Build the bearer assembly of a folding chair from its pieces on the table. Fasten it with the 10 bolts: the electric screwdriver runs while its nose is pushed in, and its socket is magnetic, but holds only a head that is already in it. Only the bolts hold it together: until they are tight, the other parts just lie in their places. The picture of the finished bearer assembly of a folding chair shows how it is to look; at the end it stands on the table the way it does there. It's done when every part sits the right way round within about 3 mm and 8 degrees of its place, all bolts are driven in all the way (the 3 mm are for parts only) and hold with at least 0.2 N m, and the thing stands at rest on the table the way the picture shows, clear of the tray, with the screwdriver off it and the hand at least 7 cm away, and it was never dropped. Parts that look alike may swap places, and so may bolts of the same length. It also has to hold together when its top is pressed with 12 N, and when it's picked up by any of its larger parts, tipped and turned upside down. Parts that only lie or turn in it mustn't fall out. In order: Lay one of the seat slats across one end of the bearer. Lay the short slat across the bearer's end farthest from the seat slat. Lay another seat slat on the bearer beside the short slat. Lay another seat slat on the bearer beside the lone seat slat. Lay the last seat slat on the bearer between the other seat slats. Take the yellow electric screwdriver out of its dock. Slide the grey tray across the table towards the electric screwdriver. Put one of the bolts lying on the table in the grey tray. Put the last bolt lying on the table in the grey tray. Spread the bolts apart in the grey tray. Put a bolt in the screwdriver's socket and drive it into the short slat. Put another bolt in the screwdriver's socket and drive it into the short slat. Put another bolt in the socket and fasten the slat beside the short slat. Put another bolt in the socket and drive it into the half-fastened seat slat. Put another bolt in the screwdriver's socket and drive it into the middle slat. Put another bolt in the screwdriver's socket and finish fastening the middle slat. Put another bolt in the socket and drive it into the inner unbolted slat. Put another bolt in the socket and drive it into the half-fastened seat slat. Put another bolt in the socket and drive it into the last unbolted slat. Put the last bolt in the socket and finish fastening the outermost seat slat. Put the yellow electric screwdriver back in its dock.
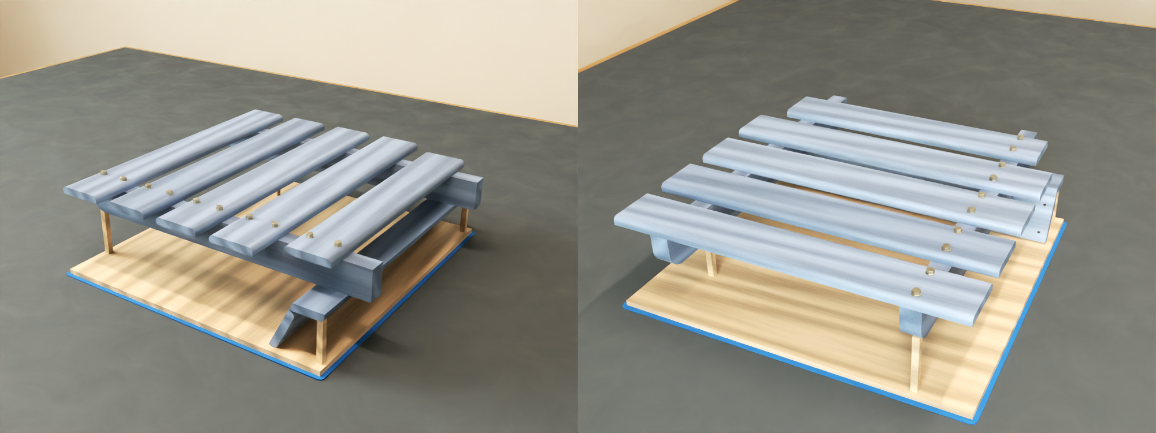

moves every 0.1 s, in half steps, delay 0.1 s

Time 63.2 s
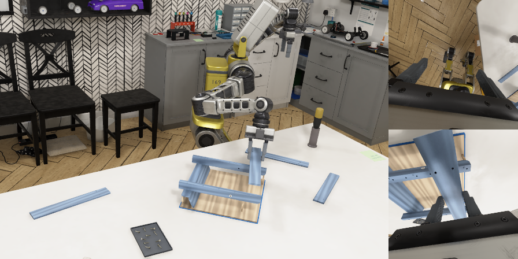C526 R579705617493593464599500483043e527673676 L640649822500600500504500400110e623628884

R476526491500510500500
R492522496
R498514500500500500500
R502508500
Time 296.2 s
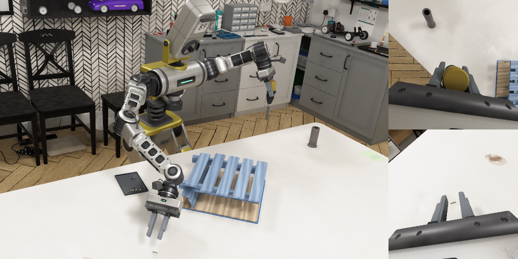C526 R490725516478560423404501529026e456670607 L609670713538591484460501408036e601641790

R504520494498498500500
R500514498498498500497
R500508500
hold
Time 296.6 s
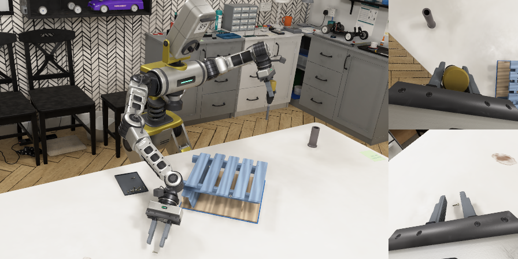C526 R491729512479558421403500526031e459673608 L609670713538591484460501408036e601641790

hold
hold
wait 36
R500502500500500500503
R500512500500496500500
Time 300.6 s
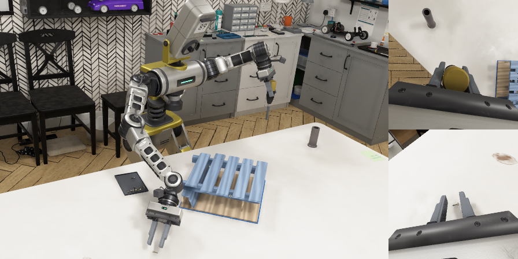C526 R491730512479558421403500525029e459673608 L609670713538591484460501408036e601641790

R500522502500492500493
R498524502500492500500
R500522500500494500500
R500516498500496500500
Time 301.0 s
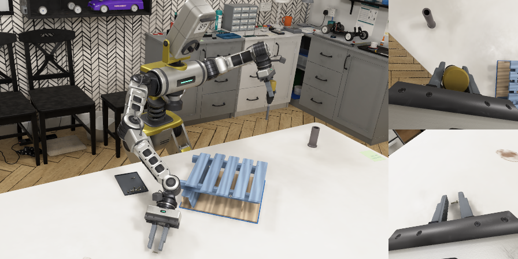C526 R491734512483558420402500521024e458675608 L609670713538591484460501408036e601641790

R502512500
R500508500
R500506500
R498504500
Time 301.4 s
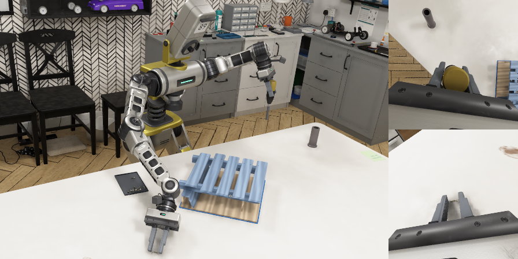C526 R491736512484558420402500520024e459676608 L609670713538591484460501408036e601641790

hold
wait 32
R498504500502500500497
hold
R498504500500500500497
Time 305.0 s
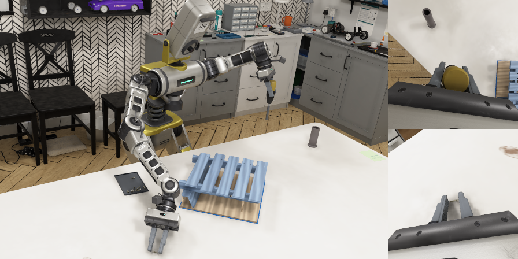C526 R491736512484558420402500520022e459676608 L609670713538591484460501408036e601641790

hold
R500504500502500500497
hold
R500504500500500500497
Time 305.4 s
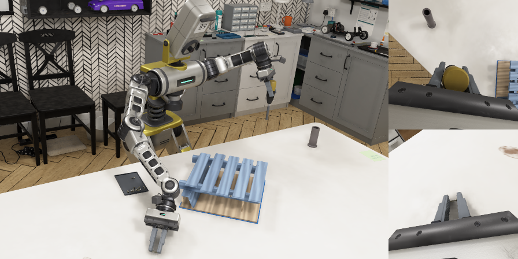C526 R491736512484558420402500520017e459676608 L609670713538591484460501408036e601641790

hold
hold
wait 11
R500502500
R500496500
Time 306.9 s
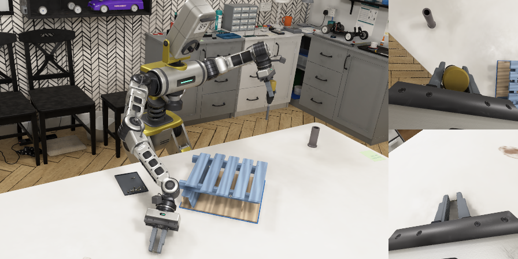C526 R491736512484557420402500520017e459676608 L609670713538591484460501408036e601641790

R500490500
R500484500
R500486500
R500490498
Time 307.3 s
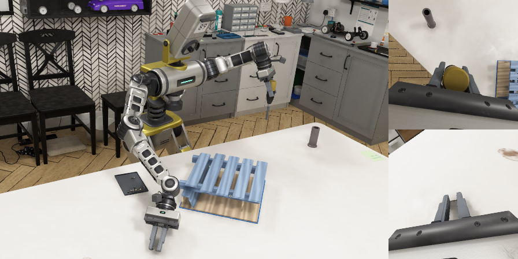C526 R491734512484557420402500520017e458675608 L609670713538591484460501408036e601641790

R500492498
hold
hold
hold
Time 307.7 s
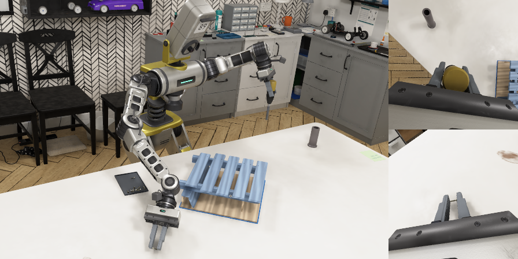C526 R491733512484558420402500520017e458674608 L609670713538591484460501408036e601641790

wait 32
R498496504502500500500
R497488514504498502500
R489480528508496504500e460470496
R478486555516494505500
R469492575522492505500
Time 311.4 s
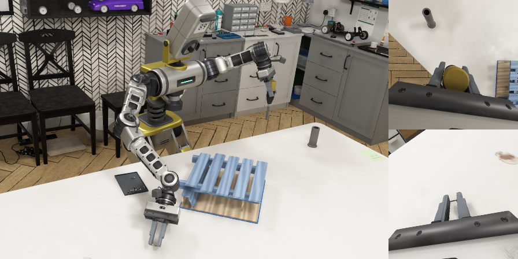C526 R491731515485560421402498518017e453671608 L609670713538591484460501408036e601641790

R465498585526490507500
R465500587526490507500
R465502589526490507500
R463502589526488505500
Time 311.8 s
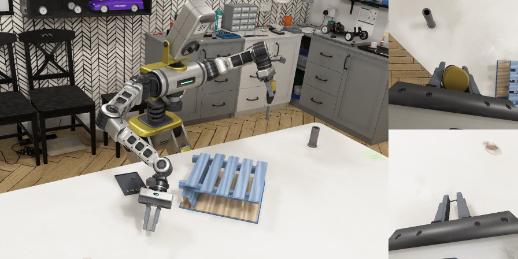C526 R484729532486572431401491510017e436666610 L609670713538591484460501408036e601641790

R463502589528488505500
R463502589528488505500
R465502589526486505500
R465504589526486503500
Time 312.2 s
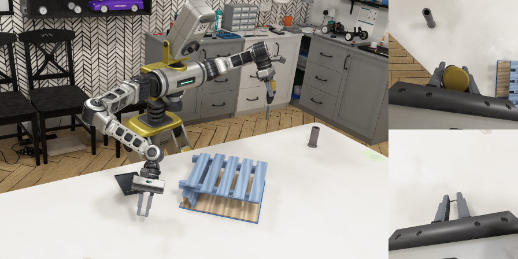C526 R476730551489583445401487500017e422663616 L609670713538591484460501408036e601641790

R465502591526486503500
R465502591526486503500
R464502593526486503500
R463502591526486501500
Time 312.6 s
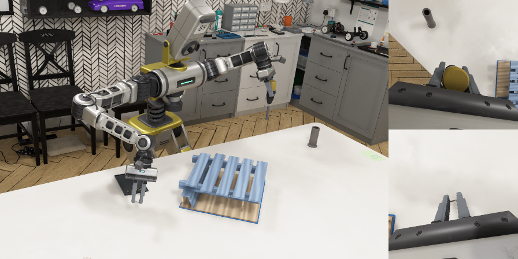C526 R470730568492590458402486488017e411662623 L609670713538591484460501408036e601641790

R465502591526486501500
R465502589526486499500
R465500591526484499500e458500552
R465500591526484499500
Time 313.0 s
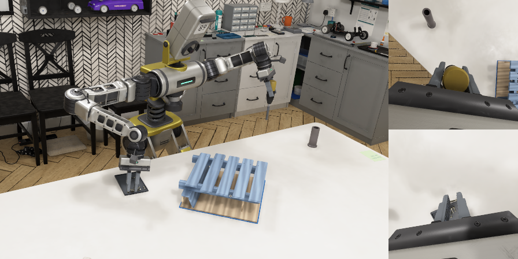C526 R462730589495597476404489474017e401661633 L609670713538591484460501408036e601641790

R465502589524484499500
R467506585524486497500e468498553
R475512571520488497500 Le500494502
R482516551514492497500e485500529
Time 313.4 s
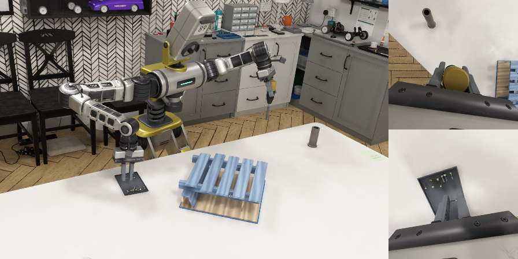C526 R455730608498600493408496462017e393661645 L609670713538591484460501408036e601642790

R487520531510494500500
R493522516
R496520506
R500516502
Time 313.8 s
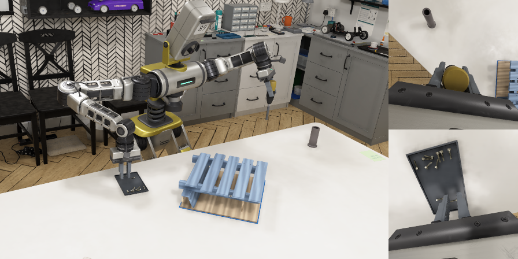C526 R452734616499600500410500457017e391660649 L609670713538591484460501408036e601642790

R500512498
R500508498
hold
hold
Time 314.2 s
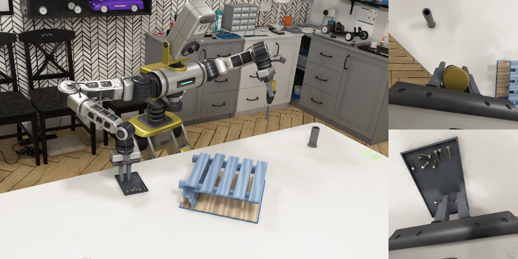C526 R452737616499600500410500457017e391660648 L609670713538591484460501408036e601641790

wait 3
R500500500500500498506
hold
R500500500500500500500
hold
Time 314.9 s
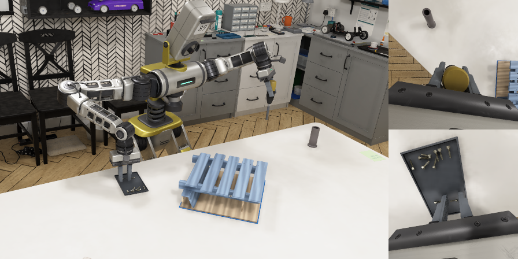C526 R452737616500600500410500457023e391660648 L609670713538591484460501408036e601641790

hold
hold
R500496498
R506486488
R511474476
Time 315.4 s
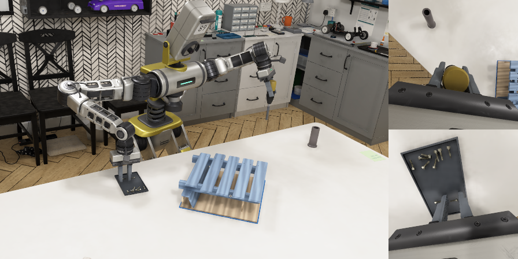C526 R452737616500600500410500457023e391660648 L609670713538591484460501408036e601641790

R515468469
R513468471
R509476480
R505484486
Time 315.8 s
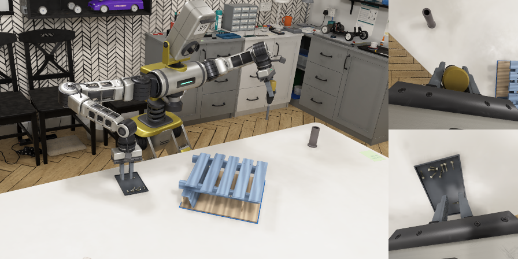C526 R455731610500600500410500457023e393661644 L609670713538591484460501408036e601641790

R504490492
R504494496
R502498498
hold
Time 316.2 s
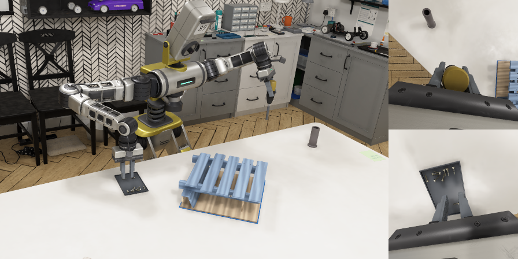C526 R456728608500600500410500457023e394661643 L609670713538591484460501408036e601641790

hold
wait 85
R500500500500500500503
R506502498506512498500
R512506498512530494493
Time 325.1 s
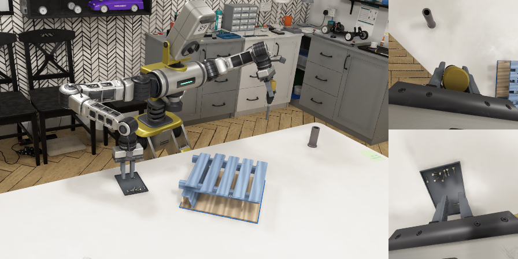C526 R456728608500600500410500457025e394661643 L609670713538591484460501408036e601641790

R520508495518548491500
R526510495522560491500
R530510493528566491497
R530510493530568493494
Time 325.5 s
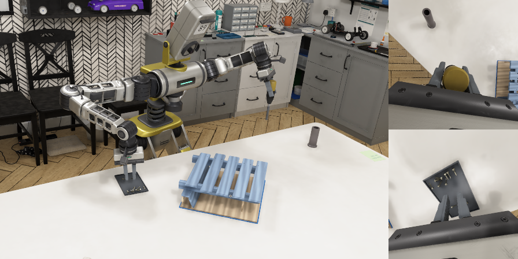C526 R460730607507599511401508488018e396661639 L609670713538591484460501408036e601641790

R530510493532568497500
R530510495534564501500
R526510495530554501500
R520512495524542503500
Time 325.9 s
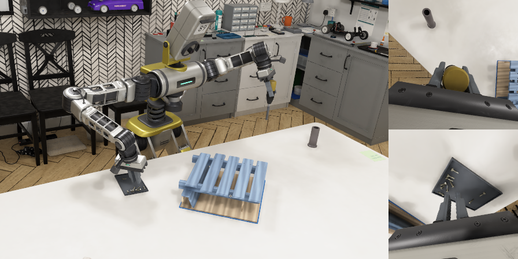C526 R466732606519594528408507539012e401661634 L609670713538591484460501408036e601641790

R512514498516526503500
R506516500506512502503
R502512500502504500500
R500510500500500500495
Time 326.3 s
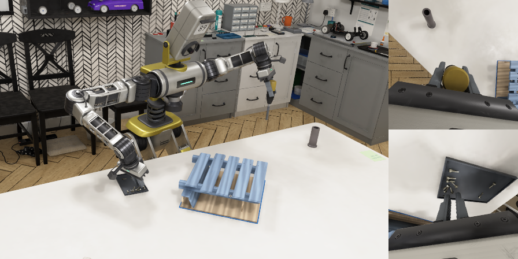C526 R469734605524591535418500558012e403662630 L609670713538591484460501408036e601641790

hold
hold
hold
hold
R500500500500500500497
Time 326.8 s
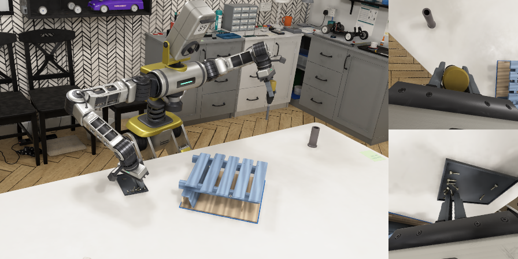C526 R469736605525590535419500558007e404662630 L609670713538591484460501408036e601641790

hold
hold
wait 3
R496496502500494500500
R490488506498486500500
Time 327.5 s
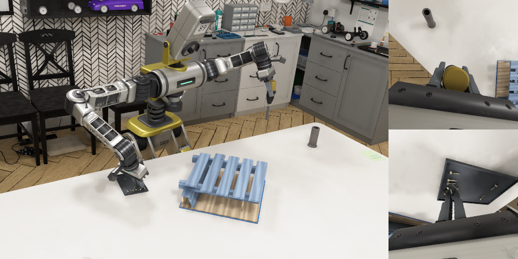C526 R469736605524590535419500558006e404662630 L609670713538591484460501408036e601641790

R483488515496470500500
R477494521496454500500
R473498523498446502500
R471500523500446502500
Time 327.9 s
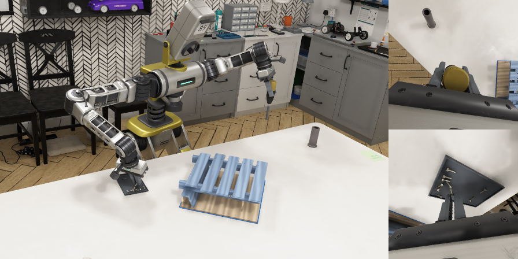C526 R465734609515591538407501535006e403662631 L609670713538591484460501408036e601641790

R473500523502448500500
R475500521504450500500
R481504517504462500500
R486508513504476500500
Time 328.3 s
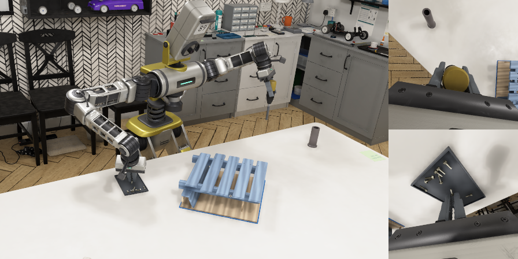C526 R460734613500591542400500499006e404661630 L609670713538591484460501408036e601641790

R492508506502488500500
R498508502500494500504
R500506500
hold
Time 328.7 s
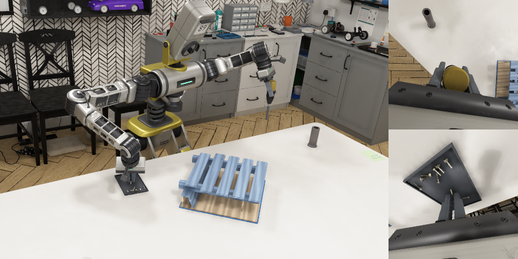C526 R459736614496590543401501490010e404662629 L609670713538591484460501408036e601641790

hold
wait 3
R500498500
R500496500
R500488500
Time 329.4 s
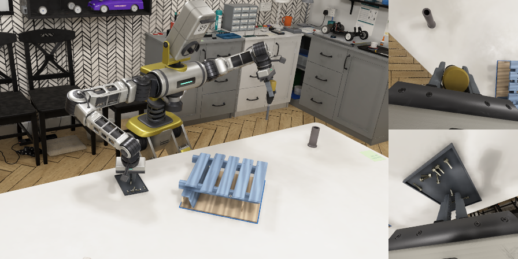C526 R458736614496590543400500490010e404662629 L609670713538591484460501408036e601641790

R500482500
R500484500
hold
hold
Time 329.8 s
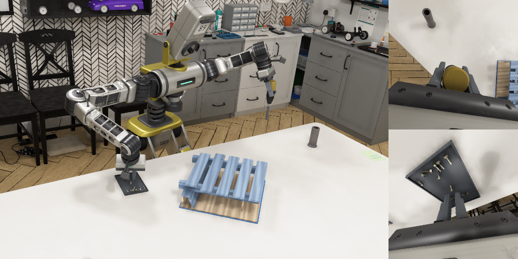C526 R459733614496590542400500490010e404661630 L609670713538591484460501408036e601641790

hold
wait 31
R502500496494502500500
R506502488484506501500
R509504480474510501500
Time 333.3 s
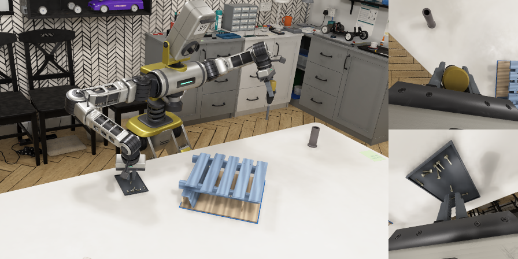C526 R459733614496591541400500491010e404661630 L609670713538591484460501408036e601641790

R513504473466512501500
R515504471464514499500
R515502471462514499500
R513504475468512499500
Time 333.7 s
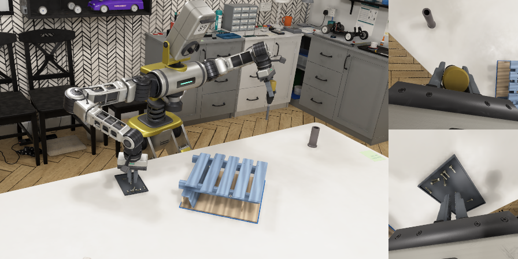C526 R461734609498598520400498499010e402661632 L609670713538591484460501408036e601641790

R509508482476508499500
R506512488486504499500
R502514494492502498500
R500512498
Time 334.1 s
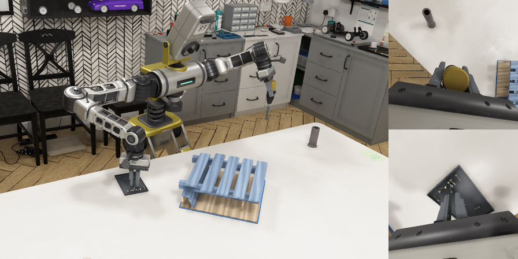C526 R463735605499600503400499506010e401660633 L609670713538591484460501408036e601641790

R500510502500500500496
hold
R500502500
hold
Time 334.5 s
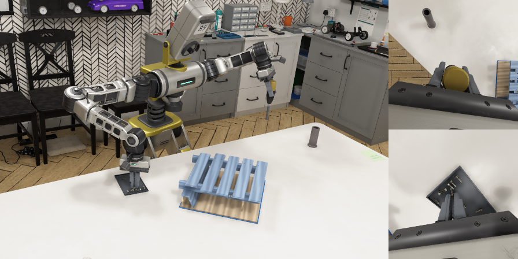C526 R463737605500600501400500506007e401660633 L609670713538591484460501408036e601641790

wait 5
R496498502500496500500
R488494508500490500500e487504517
R475492515500478500500
R465494523500468500500
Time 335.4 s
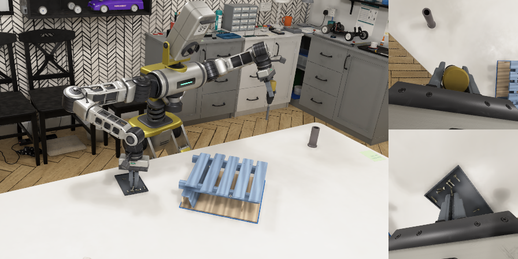C526 R462737605500600500400500503007e400660634 L609670713538591484460501408036e601642790

R461498525500464500500
R463500523500466500500e473492539
R471502517500472500500
R482504511500482500500
